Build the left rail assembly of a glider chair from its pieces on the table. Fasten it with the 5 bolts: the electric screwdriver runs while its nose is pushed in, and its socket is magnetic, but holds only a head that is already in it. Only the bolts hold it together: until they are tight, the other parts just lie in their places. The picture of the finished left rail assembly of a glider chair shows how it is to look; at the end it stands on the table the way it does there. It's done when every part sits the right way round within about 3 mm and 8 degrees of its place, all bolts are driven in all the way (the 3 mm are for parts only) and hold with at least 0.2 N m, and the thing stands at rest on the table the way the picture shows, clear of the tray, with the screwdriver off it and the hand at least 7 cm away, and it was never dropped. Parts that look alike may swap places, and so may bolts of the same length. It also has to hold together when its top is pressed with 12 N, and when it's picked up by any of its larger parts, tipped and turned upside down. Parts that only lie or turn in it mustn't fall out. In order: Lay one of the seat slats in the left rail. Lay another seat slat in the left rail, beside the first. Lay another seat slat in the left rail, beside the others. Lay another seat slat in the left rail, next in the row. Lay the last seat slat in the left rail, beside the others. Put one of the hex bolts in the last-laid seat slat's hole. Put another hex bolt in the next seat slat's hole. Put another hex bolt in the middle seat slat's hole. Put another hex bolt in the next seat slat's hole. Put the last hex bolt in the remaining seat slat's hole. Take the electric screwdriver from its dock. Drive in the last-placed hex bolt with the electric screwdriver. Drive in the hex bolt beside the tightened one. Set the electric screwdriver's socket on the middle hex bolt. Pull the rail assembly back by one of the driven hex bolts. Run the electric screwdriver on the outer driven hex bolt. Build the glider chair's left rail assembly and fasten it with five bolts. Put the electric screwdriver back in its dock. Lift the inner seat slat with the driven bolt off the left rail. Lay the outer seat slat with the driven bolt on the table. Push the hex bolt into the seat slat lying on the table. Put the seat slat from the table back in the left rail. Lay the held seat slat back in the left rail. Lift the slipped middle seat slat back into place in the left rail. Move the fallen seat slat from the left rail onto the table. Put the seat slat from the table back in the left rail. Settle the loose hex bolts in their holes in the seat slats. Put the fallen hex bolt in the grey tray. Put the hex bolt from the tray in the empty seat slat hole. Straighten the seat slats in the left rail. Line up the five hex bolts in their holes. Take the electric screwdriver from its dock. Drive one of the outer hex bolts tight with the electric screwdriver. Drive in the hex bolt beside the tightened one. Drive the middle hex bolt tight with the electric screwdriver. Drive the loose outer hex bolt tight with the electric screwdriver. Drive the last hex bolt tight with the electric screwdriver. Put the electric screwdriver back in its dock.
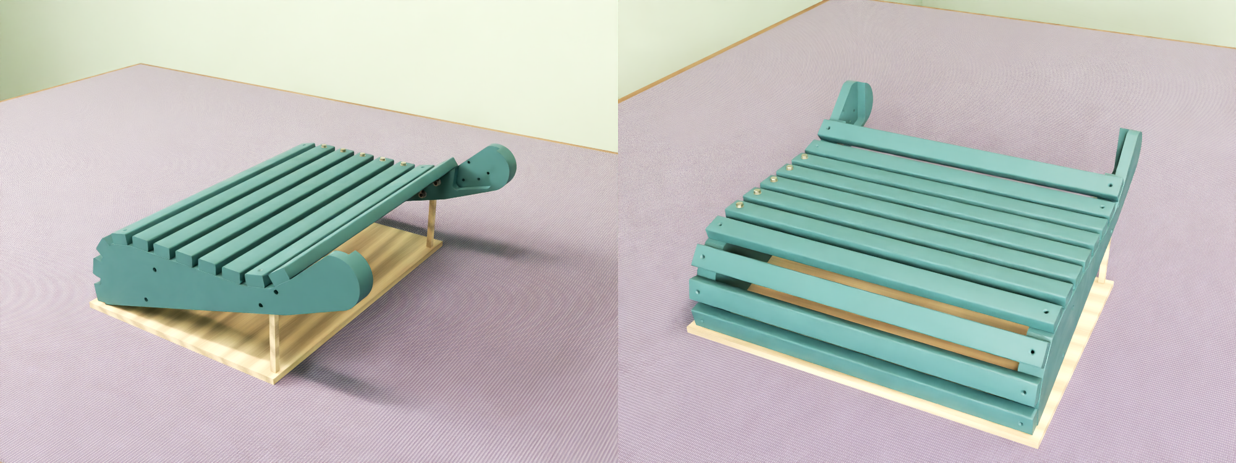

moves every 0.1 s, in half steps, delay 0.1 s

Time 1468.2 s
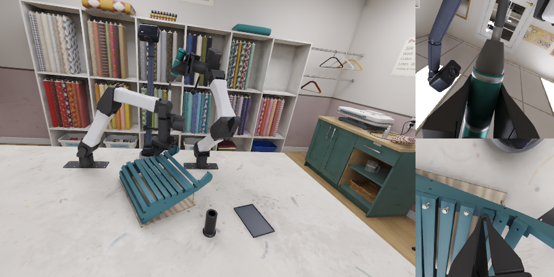C522 R443611465502600501539498592006 L453508497402484508490510401037

R501484498496348493500
R501484498496348493500
R501484498496348493500
R499482496494348492500
R499482496493348494500
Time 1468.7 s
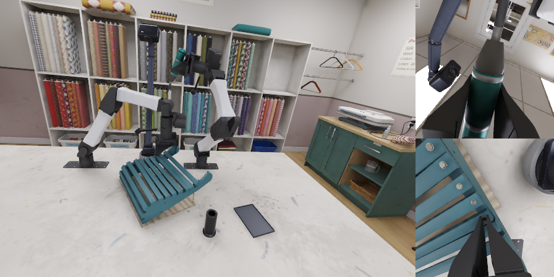C522 R443612465503600501466500594007 L453508497402484508490510401037

R497480495493350494500
R497480495491350495500
R500478492490350493500
R505478491490350493500
R505480489490354493500
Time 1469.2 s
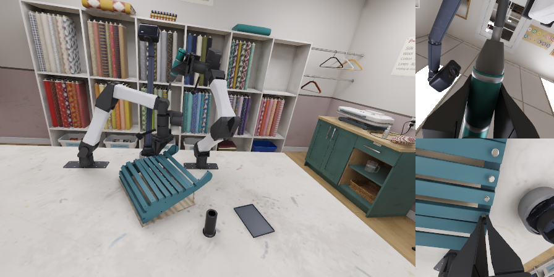C522 R443612466504600503411502546006 L453508497402484508490510401037

R508480486488362490500
R508478486490388491500
R509478484490414491500
hold
hold
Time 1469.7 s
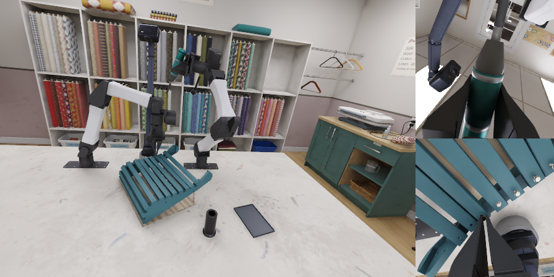C522 R442612466502600503401503483006 L453508497402484508490510401037

hold
hold
hold
hold
R510478486495494488500
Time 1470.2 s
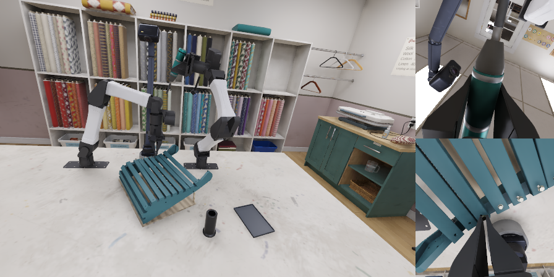C522 R442612466501600503405502470006 L453508497402484508490510401037

hold
hold
hold
hold
hold
